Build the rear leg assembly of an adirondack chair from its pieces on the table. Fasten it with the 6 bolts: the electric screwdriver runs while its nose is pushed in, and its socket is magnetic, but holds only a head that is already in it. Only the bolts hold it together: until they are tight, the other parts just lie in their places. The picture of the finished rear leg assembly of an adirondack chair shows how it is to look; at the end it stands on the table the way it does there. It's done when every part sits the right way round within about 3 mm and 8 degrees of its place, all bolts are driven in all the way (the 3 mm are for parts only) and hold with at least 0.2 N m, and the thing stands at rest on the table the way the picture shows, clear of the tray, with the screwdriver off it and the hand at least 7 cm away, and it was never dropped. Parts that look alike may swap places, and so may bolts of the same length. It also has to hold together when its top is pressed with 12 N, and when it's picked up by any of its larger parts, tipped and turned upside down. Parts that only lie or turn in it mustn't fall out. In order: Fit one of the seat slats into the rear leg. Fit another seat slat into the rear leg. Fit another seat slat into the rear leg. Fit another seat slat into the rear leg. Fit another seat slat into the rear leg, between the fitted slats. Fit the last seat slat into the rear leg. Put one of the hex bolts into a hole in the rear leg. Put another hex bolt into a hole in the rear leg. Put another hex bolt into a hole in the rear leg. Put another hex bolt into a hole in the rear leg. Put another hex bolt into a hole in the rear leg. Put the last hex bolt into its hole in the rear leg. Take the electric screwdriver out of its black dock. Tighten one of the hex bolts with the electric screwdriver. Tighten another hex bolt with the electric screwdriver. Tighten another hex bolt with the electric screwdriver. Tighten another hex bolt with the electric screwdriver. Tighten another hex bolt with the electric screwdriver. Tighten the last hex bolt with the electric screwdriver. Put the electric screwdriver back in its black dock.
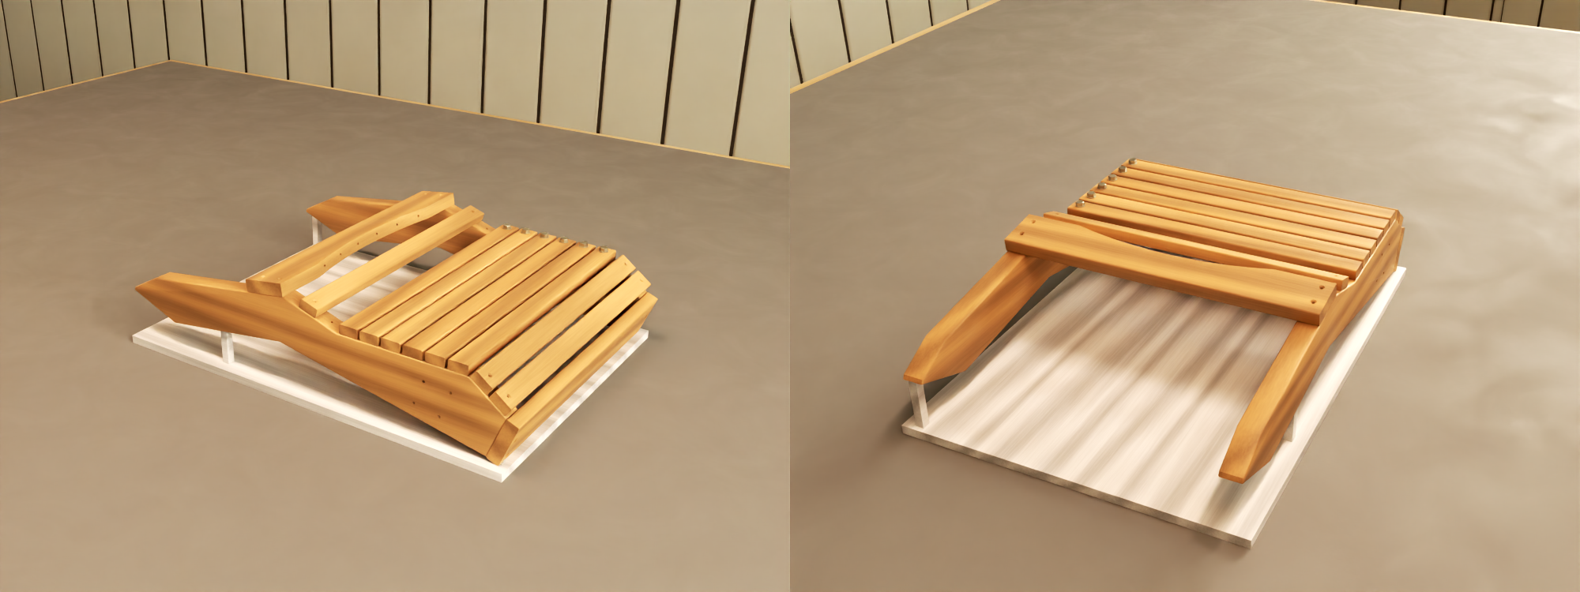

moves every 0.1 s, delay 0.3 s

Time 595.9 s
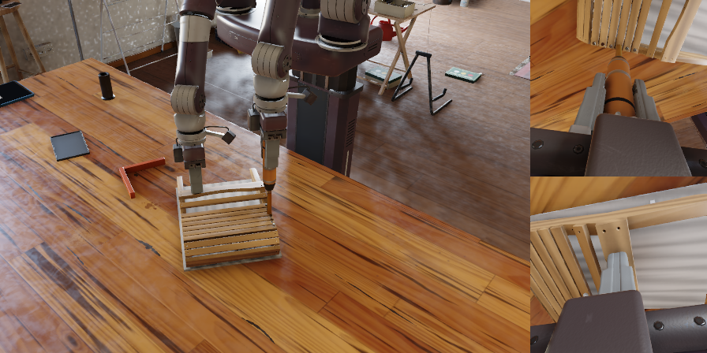C536 R459687497503599485481515597000e465578549 L503654480499600500480500598030e520536510

hold
Le502505502
hold
hold
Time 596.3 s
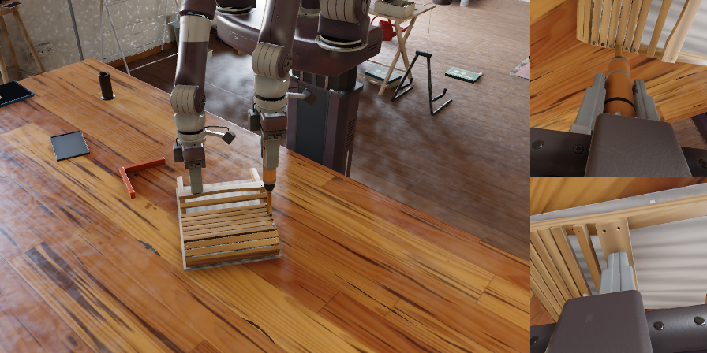C536 R459687497503599485481515597000e465578549 L503654480499600500480500598030e520536510

hold
hold
hold
hold
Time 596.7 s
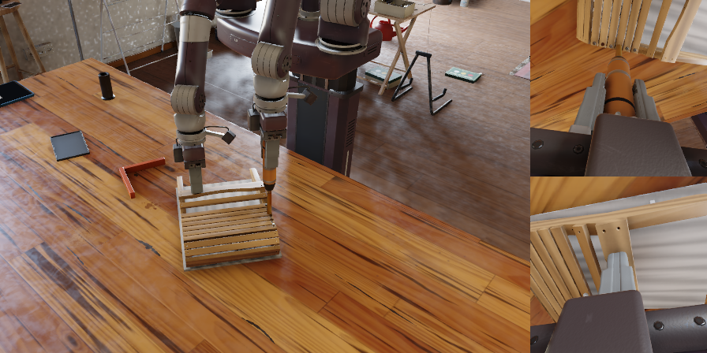C536 R459687497503599485481515597000e465578550 L503654480499600500480500598030e521536511

hold
hold
hold
hold
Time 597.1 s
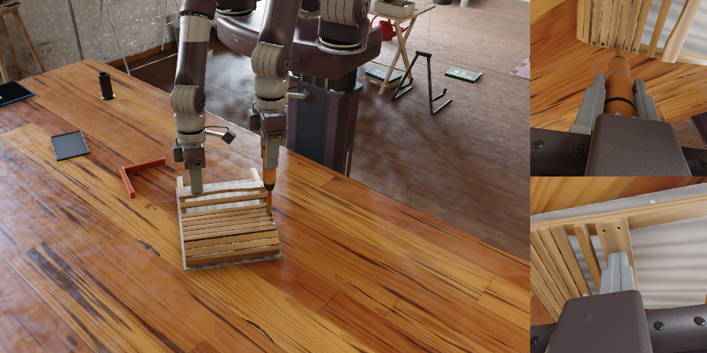C536 R459687497503599485481515597000e465578550 L503654480499600500480500598030e521536511

hold
hold
hold
hold
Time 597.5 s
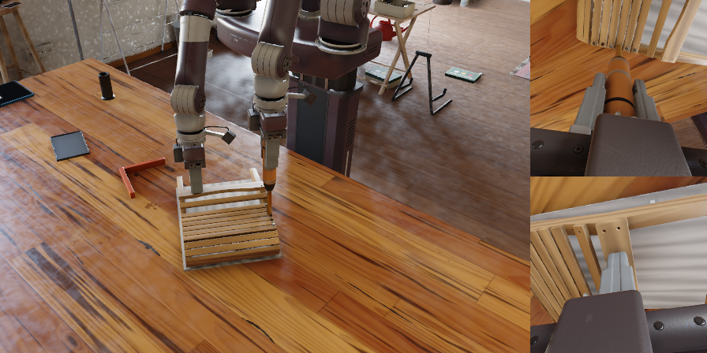C536 R459687497503599485481515597000e465578550 L503654480499600500480500598030e521536511

hold
hold
hold
hold
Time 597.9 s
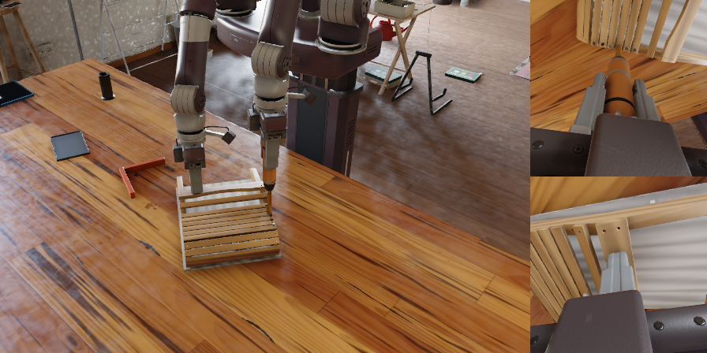C536 R459687497503599485481515597000e465578550 L503654480499600500480500598030e521536511

hold
hold
hold
hold
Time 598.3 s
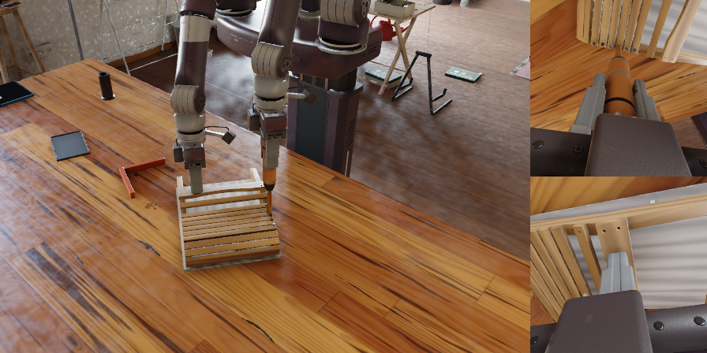C536 R459687497503599485481515597000e465578550 L503654480499600500480500598030e521536511

hold
hold
hold
hold
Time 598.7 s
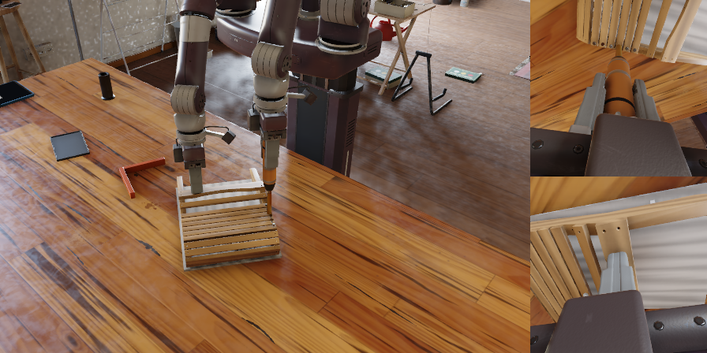C536 R459687497503599485481515597000e465578550 L503654480499600500480500598030e521536511

L501497502
L501492502
L501491499
L502489495
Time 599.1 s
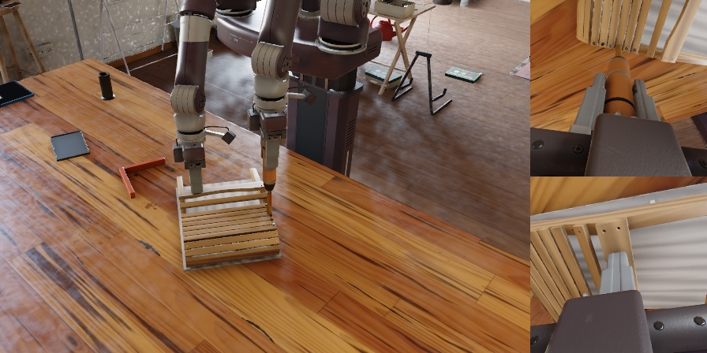C536 R459687497503599485481515597000e465578550 L503654480499600500480500598030e521536511

L502493492
L502497492
L501499494
hold
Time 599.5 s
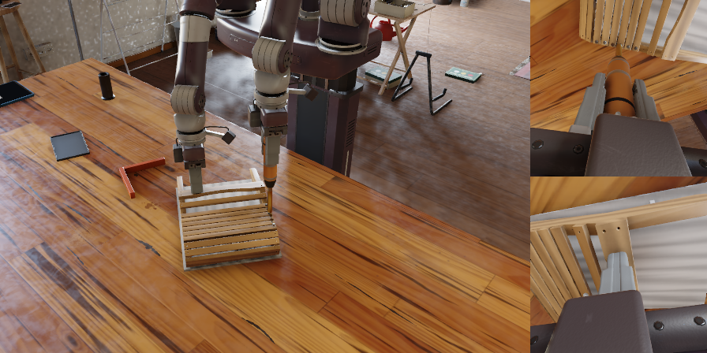C536 R459687497503599485481515597000e465578550 L503650479499600500480500598030e522534511

hold
L500498502
hold
hold
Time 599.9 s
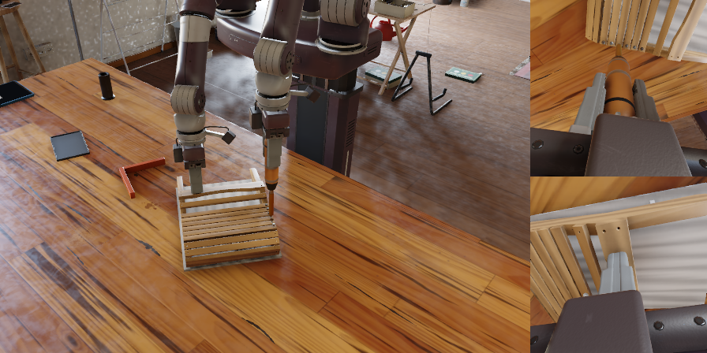C536 R459687497503599485481515597000e465578550 L504650476499600500480500598030e523535510

hold
hold
hold
hold
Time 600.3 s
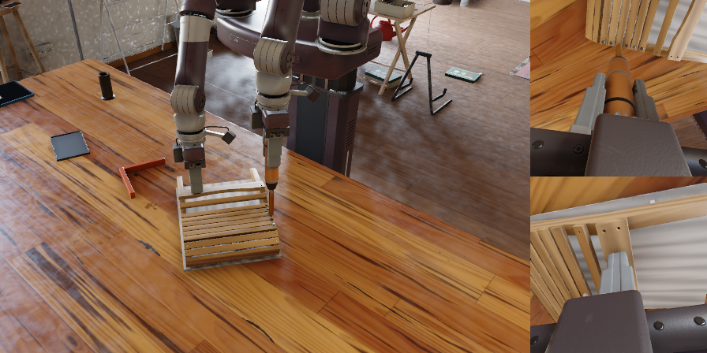C536 R459687497503599485481515597000e465578550 L504650476499600500480500598030e523535511

hold
hold
hold
hold
